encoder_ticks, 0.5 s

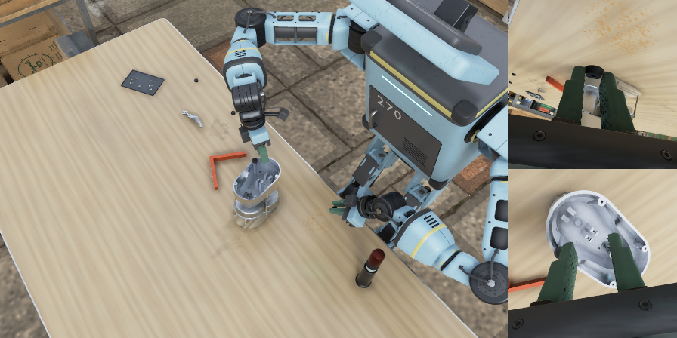R joints 97 51 -79 109 -83 83 -103, 445 -191 257, -6 28 -96, 34 91 25, 32. L joints 71 42 -98 128 31 -44 -139, 314 14 96, 21 -64 -74, 88 45 -14, 16. Torso joints 480. Base. Camera 926 408 1327, -33 -45 -83, -80 59 0
3153,2625,1146,3283,1108,2994,871,32,2861,2521,934,3508,2402,1548,462,16,480,0,0,2048

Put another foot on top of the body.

3119,2643,1182,3261,1271,2858,1356,32,2867,2540,1114,3513,2686,1510,826,0,480,0,0,2048
